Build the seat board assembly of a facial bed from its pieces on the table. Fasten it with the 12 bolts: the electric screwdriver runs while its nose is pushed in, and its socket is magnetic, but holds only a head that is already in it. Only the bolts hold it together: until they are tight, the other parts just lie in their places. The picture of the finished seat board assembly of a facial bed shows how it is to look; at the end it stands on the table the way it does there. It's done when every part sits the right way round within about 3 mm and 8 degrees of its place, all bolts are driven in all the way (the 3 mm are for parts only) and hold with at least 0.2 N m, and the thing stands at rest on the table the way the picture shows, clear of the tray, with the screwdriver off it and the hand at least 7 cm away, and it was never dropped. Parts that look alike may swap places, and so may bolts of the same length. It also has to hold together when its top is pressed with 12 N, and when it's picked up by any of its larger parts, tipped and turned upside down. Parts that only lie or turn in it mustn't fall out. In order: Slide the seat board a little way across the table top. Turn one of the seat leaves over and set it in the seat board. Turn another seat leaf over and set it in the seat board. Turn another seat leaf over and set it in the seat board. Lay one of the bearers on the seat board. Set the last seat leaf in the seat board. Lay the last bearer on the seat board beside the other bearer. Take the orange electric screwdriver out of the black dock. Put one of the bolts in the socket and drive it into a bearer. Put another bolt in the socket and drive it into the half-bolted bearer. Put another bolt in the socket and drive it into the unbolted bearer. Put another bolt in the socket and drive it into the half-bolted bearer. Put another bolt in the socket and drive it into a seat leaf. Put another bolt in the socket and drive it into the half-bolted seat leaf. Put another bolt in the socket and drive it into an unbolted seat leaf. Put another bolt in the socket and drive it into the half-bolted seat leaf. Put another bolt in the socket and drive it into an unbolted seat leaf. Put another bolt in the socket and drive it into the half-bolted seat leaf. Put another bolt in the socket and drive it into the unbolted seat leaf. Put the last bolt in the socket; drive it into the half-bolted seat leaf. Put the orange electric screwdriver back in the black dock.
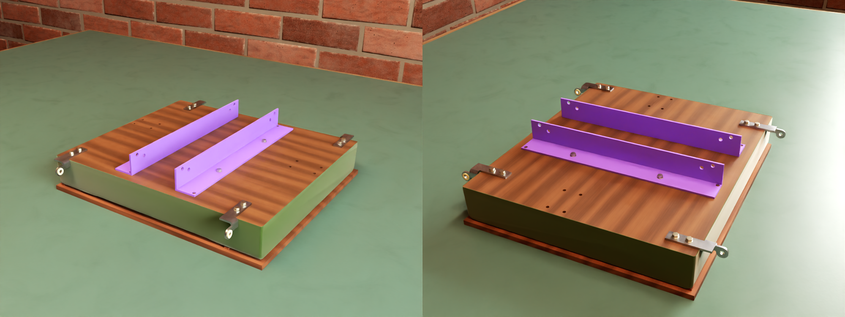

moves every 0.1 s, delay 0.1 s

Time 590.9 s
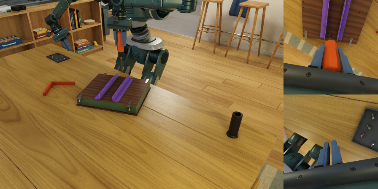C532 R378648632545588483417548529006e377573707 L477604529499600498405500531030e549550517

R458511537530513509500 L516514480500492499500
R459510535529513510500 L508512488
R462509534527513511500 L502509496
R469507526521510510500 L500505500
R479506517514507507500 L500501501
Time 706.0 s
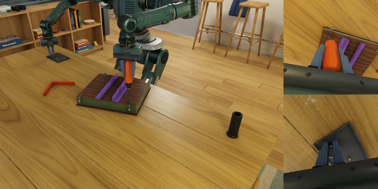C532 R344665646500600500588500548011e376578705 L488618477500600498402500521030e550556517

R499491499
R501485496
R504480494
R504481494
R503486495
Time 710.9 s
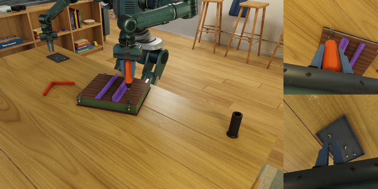C532 R345655643500600501588500548011e376575706 L488618477500600498402500521030e550556517

R500503499 L500502500
R500508499500501500494 L500500500
R501514499 L500496500
R501517499501501500500 L500492500
R500515499500501500500 L498483504500501500500
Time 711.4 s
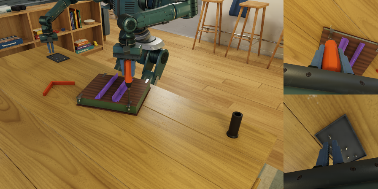C532 R345658643500600501588500547007e376576705 L488617477500600498402500521030e551555517

R500513500 L494474509500503500500
R500510501 L488470519500507500500
R500507500 L484468528500510500500e498485502
R500504500 L481467534500511500500
R500503500 L479469538500512500500
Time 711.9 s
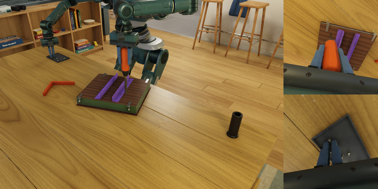C532 R345665643500600501589500546007e376579704 L483604484500600498405500530030e550551518

L478472539500512500500
R500500500500500500497 L477474540500513500500
L477476541501513500500e485485501
L477478542501514500500
R499500500500500500497 L477479542500514500500
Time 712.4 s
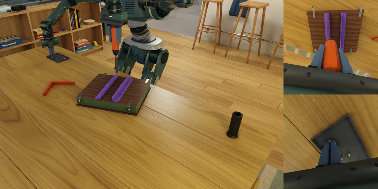C532 R345665643500600501589500546002e376580703 L471589506499600498414500551030e545543518

L477481543500514500500
L476485543501514500500e476485503
L475487544501515500500
R500496500 L474490545500515500500
R500492499 L474493546500515500500
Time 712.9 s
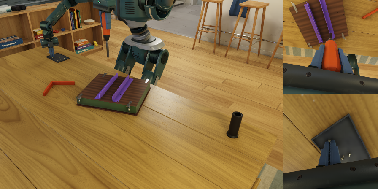C532 R345665643500600501589500546002e376580704 L458580529499600499432501573030e532535519

R504488497498495499500 L474496545500515500500e466488507
R511486493495488498500 L474498544500515501500
R519486487491479497500 L475502545501515501500
R526487483488472496500 L476507545501515500500e463495512
R530489480486467497500 L475509544500515500500
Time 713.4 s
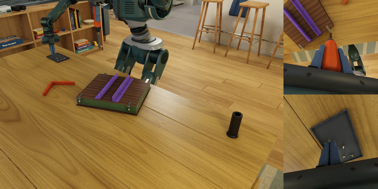C532 R350659640503600494579501561002e377576706 L444579554498600499455500589030e512530523

R532490479484465499500 L475511544500515500500
R533491480482465500500 L476514543500514500500
R533490480482465501500 L479515538500512500500e466502518
R533489480481466504500 L485511528501509501500
R534489480479467505500 L491507517501506501500
